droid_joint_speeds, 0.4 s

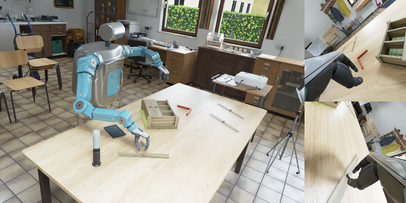R joints 27 40 -10 83 45 -55 -29, 574 -416 43, 17 -21 -96, 90 44 6, 11, tips 15 28 124, 15 65 125, 6 44 74. L joints 46 83 -38 135 56 -70 53, 429 332 218, 0 1 -100, -100 0 0, 10, tips 15 -29 124, 15 -64 125, 6 -43 74. Torso joints 288. Base. Camera 960 -1451 841, -30 87 -40, 93 36 10

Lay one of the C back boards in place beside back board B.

[0.09, -0.04, -0.04, -0.13, -0.02, 0.01, -0.04, 0.88, 0.000, 0.000, 0.000, 0.000, 0.000, 0.000, 0.000, 0.000, 0.000, 0.00, 0.00, 0.00, 0.00, 0.00, 0.00, 0.00, 0.90, 0.000, 0.000, 0.000, 0.000, 0.000, 0.000, 0.000, 0.000, 0.000, 0.000, 0.000, 0.000, 0.000]
